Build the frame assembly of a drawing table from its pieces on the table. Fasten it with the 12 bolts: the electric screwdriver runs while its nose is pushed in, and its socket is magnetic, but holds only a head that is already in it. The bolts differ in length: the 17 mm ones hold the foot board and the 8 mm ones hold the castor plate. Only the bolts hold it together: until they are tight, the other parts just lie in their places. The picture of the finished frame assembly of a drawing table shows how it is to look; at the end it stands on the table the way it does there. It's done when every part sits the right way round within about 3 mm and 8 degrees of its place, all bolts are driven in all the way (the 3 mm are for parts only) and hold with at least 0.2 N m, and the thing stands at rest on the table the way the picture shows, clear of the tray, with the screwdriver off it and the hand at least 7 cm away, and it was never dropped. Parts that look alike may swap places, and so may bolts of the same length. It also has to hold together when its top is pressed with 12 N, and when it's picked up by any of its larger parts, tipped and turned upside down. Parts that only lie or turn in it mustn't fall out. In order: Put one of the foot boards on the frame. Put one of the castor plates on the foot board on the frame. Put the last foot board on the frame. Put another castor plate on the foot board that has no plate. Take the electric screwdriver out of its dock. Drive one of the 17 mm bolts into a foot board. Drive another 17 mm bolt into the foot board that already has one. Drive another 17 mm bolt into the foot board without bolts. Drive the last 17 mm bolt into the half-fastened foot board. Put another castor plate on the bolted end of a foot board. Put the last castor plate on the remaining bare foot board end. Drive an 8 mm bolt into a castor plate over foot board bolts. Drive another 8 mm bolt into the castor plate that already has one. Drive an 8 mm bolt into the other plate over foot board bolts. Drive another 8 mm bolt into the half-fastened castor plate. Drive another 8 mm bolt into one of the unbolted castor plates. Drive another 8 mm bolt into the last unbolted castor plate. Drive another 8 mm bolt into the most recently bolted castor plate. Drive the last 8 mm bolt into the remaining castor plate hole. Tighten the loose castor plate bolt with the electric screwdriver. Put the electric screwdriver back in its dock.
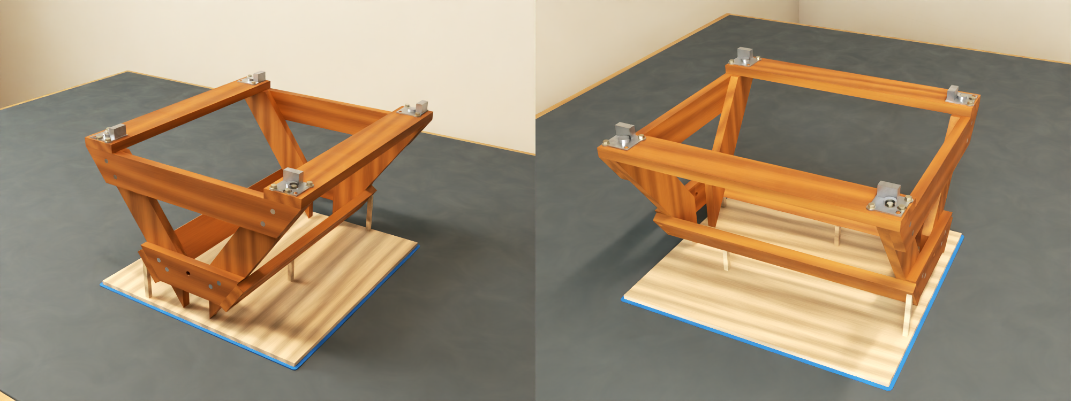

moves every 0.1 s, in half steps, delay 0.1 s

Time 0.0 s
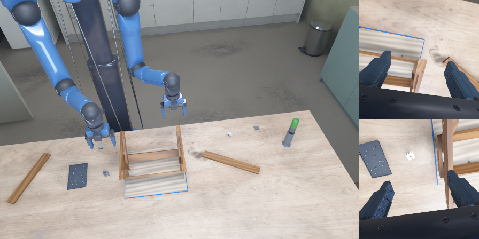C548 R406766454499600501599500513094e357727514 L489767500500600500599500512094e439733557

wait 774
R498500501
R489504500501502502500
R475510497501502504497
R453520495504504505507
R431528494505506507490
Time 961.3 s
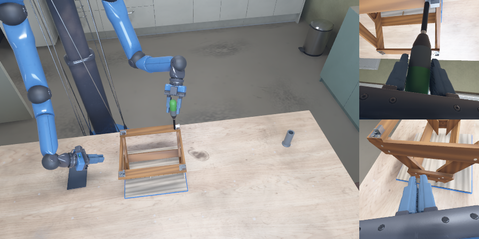C548 R402783447576551540547499412007e335719492 L488745483486576437597499477038e439728569

hold
hold
L500506500
L500498500
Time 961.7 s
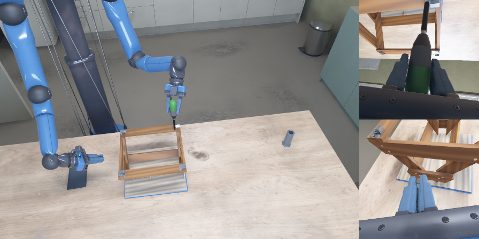C548 R402783447576551540547499412007e335719492 L488745483486576437597499477038e439728569

L500490500
L500480500
L501468504
L511462517500494500500
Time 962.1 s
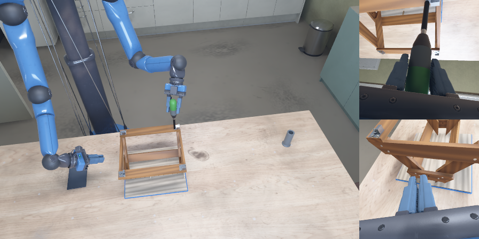C548 R403784447576551540547499412007e335719492 L488741483486576437597500477038e441728568

L520466529500488500500
L524486531500488500500
L522510528500492500500
L515522516500496500500
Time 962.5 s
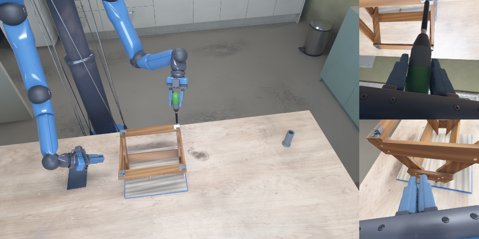C548 R402783447576551540547499412007e335719492 L493739489491576436599500485038e441728570

L505524507
L500516500
hold
hold
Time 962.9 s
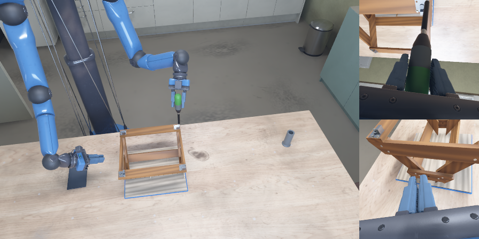C548 R402783447576551540547499412007e335719492 L494742490491577436599500486038e440728571

L499496503
hold
hold
hold
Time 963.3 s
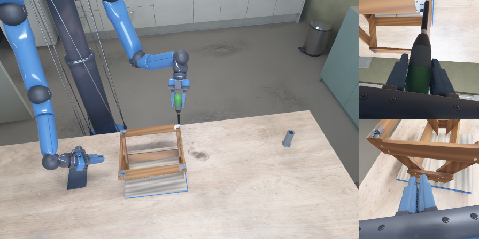C548 R402783447576551540547499412007e335719492 L494742490491577436599500486038e440728571

hold
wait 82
L498498501
L498500501
L497502499
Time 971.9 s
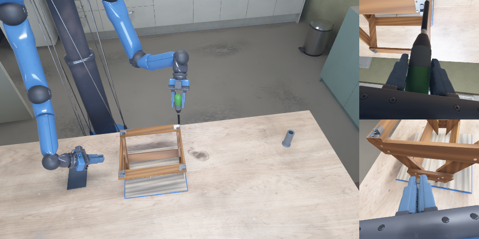C548 R402783447576551540547499412007e335719492 L494743490491577436599500486038e440728571

hold
L500500500
L500500500
L500500500
